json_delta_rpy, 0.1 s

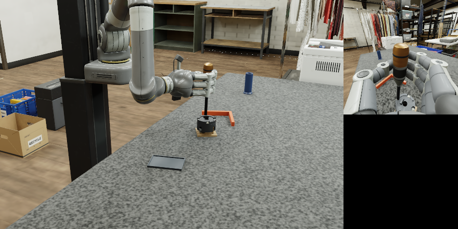R 503 -144 983, 63 78 -2, 77 -63 -11, 31, tips 0 -30 175, 30 23 178, 0 24 178, -30 25 177. Base. Camera 740 -1438 1339, -26 90 -36, 96 28 0

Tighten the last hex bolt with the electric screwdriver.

{"arm": {"position": {"x": -0.8, "y": 1.0, "z": -0.2}, "grip": 0.10}}
